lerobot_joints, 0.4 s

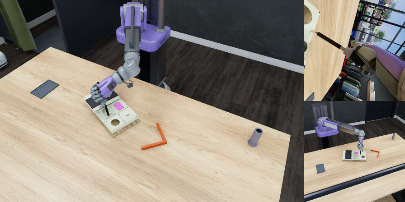R joints -31 95 238 -64 -68 -1, 819 242 214, 26 -86 -43, 95 31 -5, 0, tips 65 95 79, 21 44 87, 5 36 82, -11 34 78, -28 40 74. Torso joints 520. Base. Camera 1425 892 1021, -62 -33 -71, -48 88 1
{"j1.pos": -31.3, "j2.pos": 94.8, "j3.pos": 238.1, "j4.pos": -64.2, "j5.pos": -67.6, "j6.pos": -0.9, "grip.pos": 0, "thumb_x.pos": 65.3, "thumb_y.pos": 95.4, "thumb_z.pos": 79.1, "index_x.pos": 21.3, "index_y.pos": 44.2, "index_z.pos": 87.2, "middle_x.pos": 5.2, "middle_y.pos": 36.0, "middle_z.pos": 82.3, "ring_x.pos": -11.0, "ring_y.pos": 34.1, "ring_z.pos": 78.3, "little_x.pos": -28.1, "little_y.pos": 40.1, "little_z.pos": 74.0, "t1.pos": 520.0, "forward.pos": 0.0, "left.pos": 0.0, "turn_left.pos": 0.0}

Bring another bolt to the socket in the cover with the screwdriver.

{"j1.pos": -37.4, "j2.pos": 93.2, "j3.pos": 254.6, "j4.pos": -68.7, "j5.pos": -65.5, "j6.pos": -5.6, "grip.pos": 0, "thumb_x.pos": 64.4, "thumb_y.pos": 94.7, "thumb_z.pos": 80.8, "index_x.pos": 21.4, "index_y.pos": 42.8, "index_z.pos": 83.4, "middle_x.pos": 5.3, "middle_y.pos": 36.0, "middle_z.pos": 77.7, "ring_x.pos": -10.9, "ring_y.pos": 33.4, "ring_z.pos": 73.7, "little_x.pos": -28.1, "little_y.pos": 39.5, "little_z.pos": 72.6, "t1.pos": 520.1, "forward.pos": 0.0, "left.pos": 0.0, "turn_left.pos": 0.0}
